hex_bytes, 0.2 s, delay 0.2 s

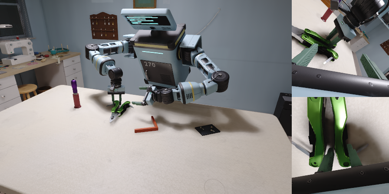R -196 560 1168, -2 100 0, -100 -2 -8, 34. L -52 475 1104, -84 19 51, 35 -52 78, 109. Base. Camera 601, 0 40 91, 100 0 0

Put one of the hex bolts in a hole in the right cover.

7F48017AE800800800AAF800800800800800800033800800800
